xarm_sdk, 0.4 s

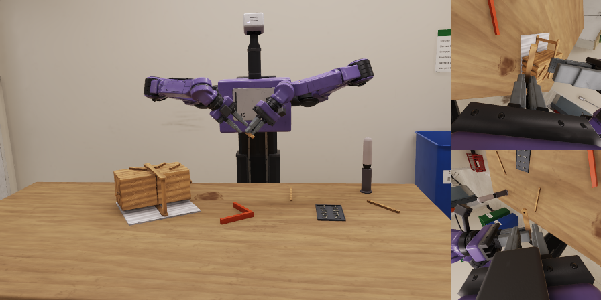R 480 -31 1071, -25 66 -71, 24 -66 -71, 24. L 433 -3 1042, 24 -66 -71, 24 -67 70, 9. Base. Camera 2032 111 1324, -97 -13 -21, -12 99 -4
right.set_servo_cartesian([480.2, -30.9, 1071.2, -135.0, 0.3, 20.4])
right.set_gripper_position(218)
left.set_servo_cartesian([432.6, -2.6, 1041.8, 135.2, 0.1, 19.9])
left.set_gripper_position(78)
base.move(0.0, 0.0, 0.0)

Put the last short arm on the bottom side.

right.set_servo_cartesian([479.5, -28.2, 1068.2, -135.0, 0.2, 20.2])
left.set_servo_cartesian([432.7, -3.1, 1042.7, 134.9, 0.1, 19.8])
left.set_gripper_position(0)
